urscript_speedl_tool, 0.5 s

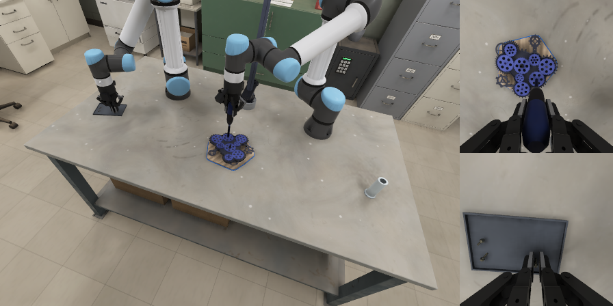R -557 768 959, 0 100 0, 100 0 9, 8. L 48 591 771, 0 100 0, -78 0 63, 30. Camera 796, 6 75 66, 100 -7 0

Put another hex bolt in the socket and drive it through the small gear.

speedl(in_tool([0.000, 0.000, 0.000, 0.00, 0.00, 0.00]), a=5) # right
rq_move(228) # right
speedl(in_tool([-0.001, -0.003, 0.002, -0.01, 0.00, -0.02]), a=5) # left
rq_move(195) # left
